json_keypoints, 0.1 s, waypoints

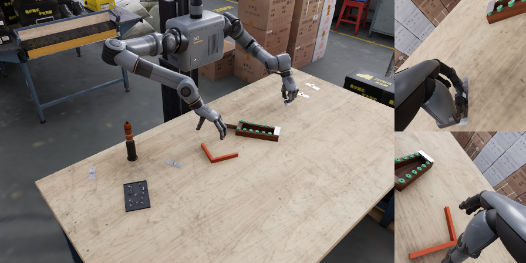R 496 -288 134, 0 0 -100, 87 50 0, 96, tips 17 -13 122, 29 106 123, 6 107 125, -18 107 121. L 463 307 36, 0 1 -100, -96 27 0, 0, tips 17 -36 107, 25 -55 109, 6 -44 65, -13 -42 58. Base. Camera 1363 -1083 991, -62 51 -59, 64 77 -1
{"right": {"points": [495.5, -287.7, 253.7, 445.4, -317.1, 133.8, 545.9, -259.2, 133.6], "thumb": [16.9, -12.7, 122.0], "index": [29.1, 106.0, 123.5], "middle": [5.6, 106.9, 124.6], "ring": [-18.0, 106.9, 121.1]}, "left": {"points": [462.9, 306.2, 155.7, 453.0, 309.8, 35.7, 472.3, 304.4, 35.7], "thumb": [17.0, -36.1, 107.3], "index": [24.7, -55.3, 108.9], "middle": [5.6, -44.1, 65.3], "ring": [-13.4, -41.9, 58.0]}, "base": [0.0, 0.0, 0.000]}

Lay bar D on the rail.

{"right": {"points": [495.7, -287.1, 254.8, 445.7, -316.8, 134.9, 546.1, -258.7, 134.7], "thumb": [16.8, -12.6, 122.0], "index": [29.1, 105.9, 123.5], "ring": [-18.0, 106.8, 121.1]}, "left": {"points": [464.3, 295.1, 175.8, 454.3, 297.5, 55.8, 473.6, 292.3, 55.8], "thumb": [18.3, -38.9, 106.1], "index": [24.7, -51.4, 106.8], "middle": [5.6, -44.1, 66.6], "ring": [-13.2, -41.2, 58.6]}}
